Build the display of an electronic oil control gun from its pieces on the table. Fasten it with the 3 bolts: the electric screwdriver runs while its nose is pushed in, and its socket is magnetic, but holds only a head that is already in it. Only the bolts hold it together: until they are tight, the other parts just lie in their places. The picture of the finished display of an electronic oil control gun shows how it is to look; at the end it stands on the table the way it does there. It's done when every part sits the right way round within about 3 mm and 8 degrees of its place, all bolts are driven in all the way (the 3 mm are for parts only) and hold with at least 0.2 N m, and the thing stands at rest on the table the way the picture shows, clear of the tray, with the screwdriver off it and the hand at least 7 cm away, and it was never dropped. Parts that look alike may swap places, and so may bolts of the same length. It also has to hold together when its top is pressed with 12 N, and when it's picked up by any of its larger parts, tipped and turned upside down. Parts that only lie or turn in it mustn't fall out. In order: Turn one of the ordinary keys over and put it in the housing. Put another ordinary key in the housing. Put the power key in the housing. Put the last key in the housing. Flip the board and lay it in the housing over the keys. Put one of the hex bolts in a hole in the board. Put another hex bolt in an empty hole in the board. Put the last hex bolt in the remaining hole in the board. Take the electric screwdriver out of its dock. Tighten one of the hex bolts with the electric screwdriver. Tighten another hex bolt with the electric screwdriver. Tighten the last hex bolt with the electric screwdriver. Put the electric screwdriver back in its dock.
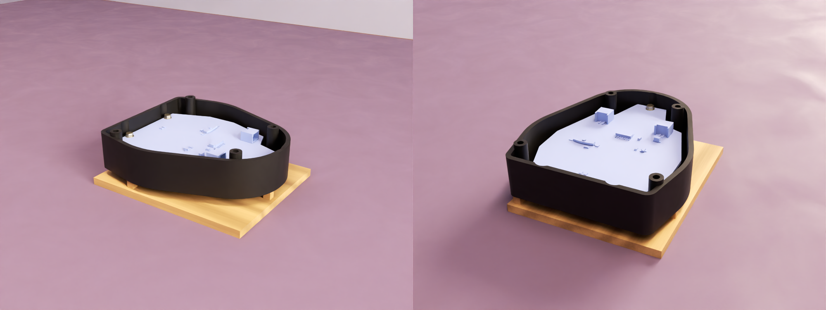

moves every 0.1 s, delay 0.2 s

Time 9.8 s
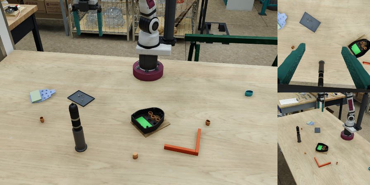C537 R454615497500600500599500487080

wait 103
R502502496499498499500
R504506492497494497460
R508511484495490495460
R511514478493487494460
R514517474492485493466
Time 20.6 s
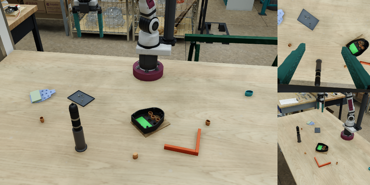C537 R455617495503600497600497493077

R515519472490484493500
R516520470489485493500
R517521469488485493500
R519522467487486493500
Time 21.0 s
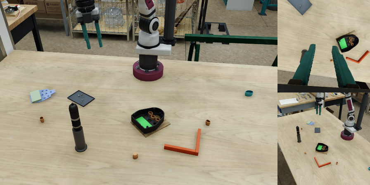C537 R461624484514598487598488515036

R520523465486486493500
R520527463486487493500
R519530462485488493500
R520532461485490493500
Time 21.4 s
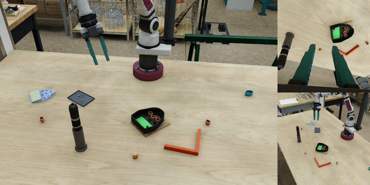C537 R469634470528593475591482538036

R522533461485492494500
R522534462485494495500
R522535463486496496500
R520536464487498498500
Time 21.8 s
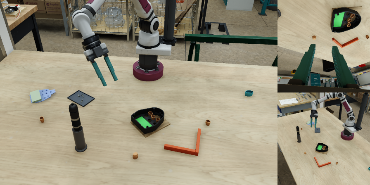C537 R479648454541583463583483554036

R519537464488499499500
R518537463490500499500
R517537462491502500500
R517537462492503501500
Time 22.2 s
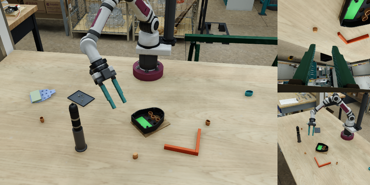C537 R487663439546575452580489560036

R518537462494503502500
R518537464495504503500
R517536467496504503500
R514534472498504503500
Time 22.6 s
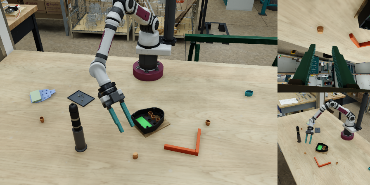C537 R495679423544571445581495558036

R511528479499503503500
R507516488
R502505496499502501500
R500500499
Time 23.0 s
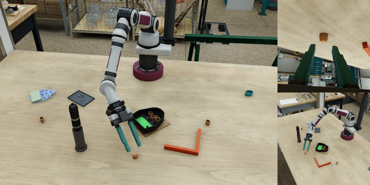C537 R501692413539571442583499555036

hold
hold
hold
hold
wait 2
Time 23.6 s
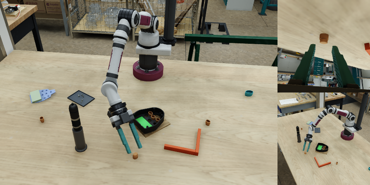C537 R501692412538571440584500554036

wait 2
R500502500500499500500
R500507499500497500500
R500511498500496500500
R500514498500496500500
R500513499500497500500
R500510499
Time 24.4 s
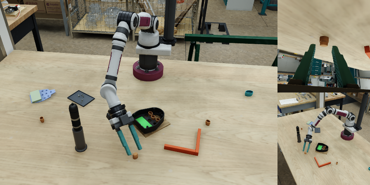C537 R501695412540571442582500557036

R500506500
hold
hold
hold
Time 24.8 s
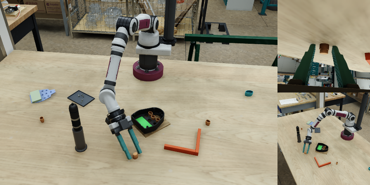C537 R501699411542571443581500559036

R500500500500500500497
R500500500500500500497
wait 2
R500500500500500500497
R500500500500500500497
hold
R500500500500500500497
hold
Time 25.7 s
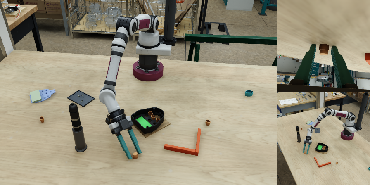C537 R501699411542571443581500559033

R500499500500500500497
hold
R500500500500500500497
hold
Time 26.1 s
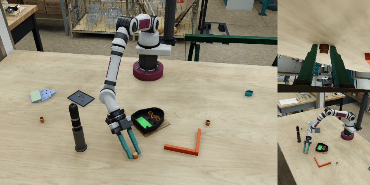C537 R501699411542571443581500559027

R500500500500500500497
hold
R500500500500500500497
hold
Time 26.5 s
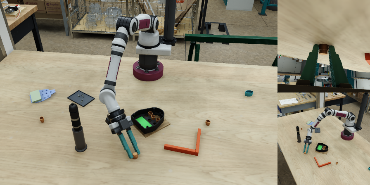C537 R501699411542571443581500559021

R500500500500500500497
R500500500500500500497
R500500500500500500497
R500500500500500500497
R500500500500500500497
R500500500500500500497
R500500500500500500497
R500495500500500500497
R501488500500500500497
R501481501501498501497
R501477504503495501497
R501480508506492502497
R501489512509488503497
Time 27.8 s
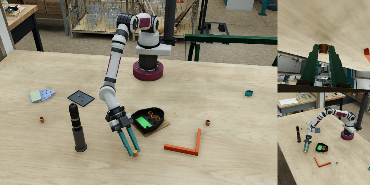C537 R501695411542571444580500560021

R500495515511485504500
R498497517513485505500
R497498517514486506500
R497498517514486507500
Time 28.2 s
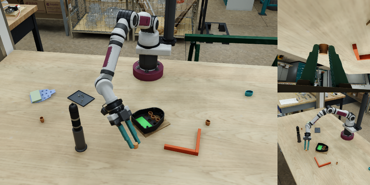C537 R501689416546579459570496571021

R496498517513487508500
R495499517513487509500
R494500516513488510500
R494499515513488512500
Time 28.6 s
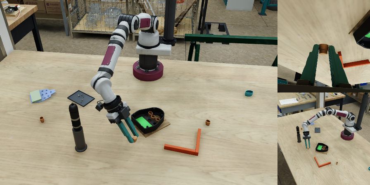C537 R500688423543589484555488582021

R494499515512489513500
R494500515511489514500
R493500515510490514500
R492500515510490515500
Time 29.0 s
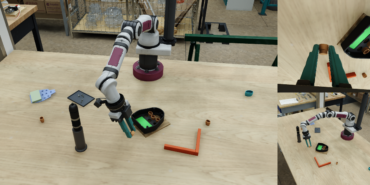C537 R497687429529596506544481588021

R491501514509491516500
R490502513508491517500
R490502512507491518500
R490502511506491518500
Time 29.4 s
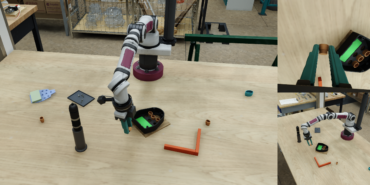C537 R493687435506598521536478591021

R490502510504491518500
R490503510503492518500
R491503509502492519500
R491502508500492519500
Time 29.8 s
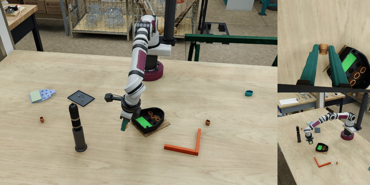C537 R489688440478594527530480593021

R491502508499492519500
R491502507498492518500
R492503506497492518500
R492504506496492517500
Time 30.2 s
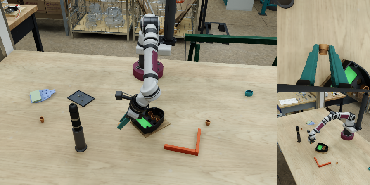C537 R485689443451584523524487596021

R494507504496494514500
R497513502497496510500
R499517501498497506500
R500517501
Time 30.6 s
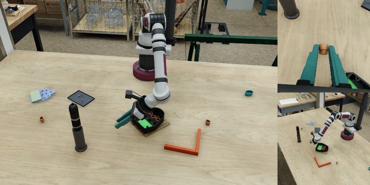C537 R481691445430571512515497599021

R500515501
R500510500
R499505500
R500502500
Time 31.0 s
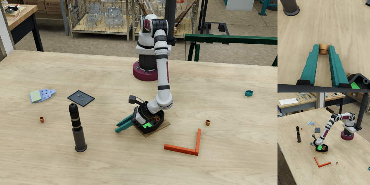C537 R481697446426567509512500599021

hold
hold
R500500500
R500500500500500500515
hold
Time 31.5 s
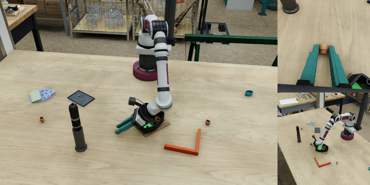C537 R481699446426567509512500599021

hold
hold
hold
hold
hold
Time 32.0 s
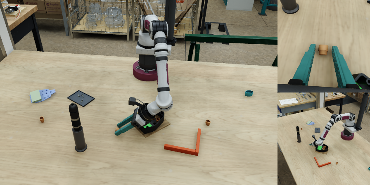C537 R481699446426567509512500599036

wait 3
R500500500500500499500
R500498500499500495500
R500496500499500491500
R500496500498501486500
R500498500498501483500
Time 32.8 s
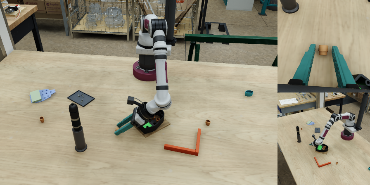C537 R481698446429570509512500599036

R501500500497500481500
R500500500497500481500
R500499500497500481500
R500500500498500481500
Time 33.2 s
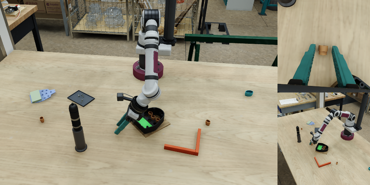C537 R481698446449586506513500599036

R500501499498500481500
R500501499497500481500
R500499500497500481500
R500499500497500481500
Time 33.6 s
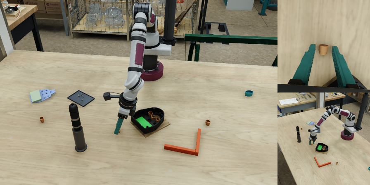C537 R481698446474596504513500599036

R500499500497500481500
R500500500497500481500
R500500500497500481500
R500501500497500481500
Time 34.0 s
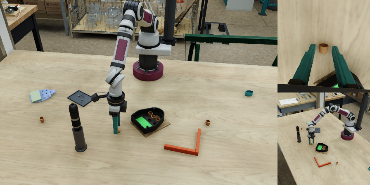C537 R481698446501600500513500599036

R501501500497500480500
R501500500497500481500
R501500500497500481500
R500500500497500481500
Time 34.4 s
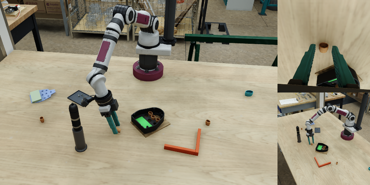C537 R481698446529596496513500599036

R500500500497500482500
R500499501497500483500
R500500501498500488500
R500500500499500492500
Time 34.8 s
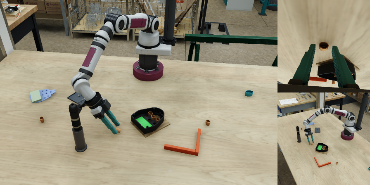C537 R481698446553585493513500599036

hold
hold
hold
hold
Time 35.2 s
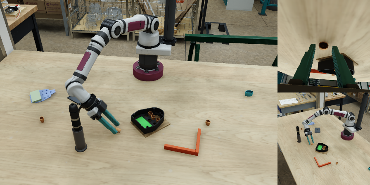C537 R481698446561579492513500599036

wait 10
R500501500
R500503500
R500504500500499500500
R500504500
hold
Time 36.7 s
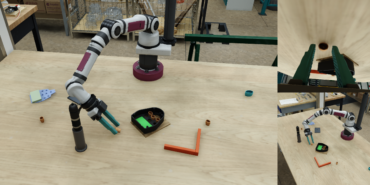C537 R481698446561579492513500599036

hold
R500500500500500500497
R500500500500500500497
R500500500500500500497
R500500500500500500497
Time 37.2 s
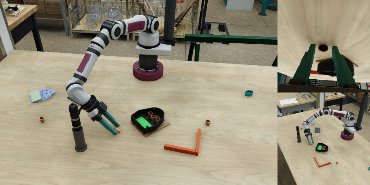C537 R481699446561579492512500599036

hold
R500500500500500500497
hold
R500500500500500500497
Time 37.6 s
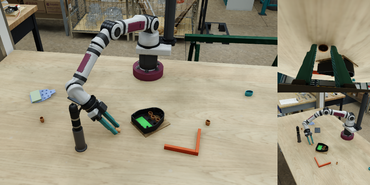C537 R481699446561579492512500599030

hold
R500500500500500500497
hold
R500500500500500500497
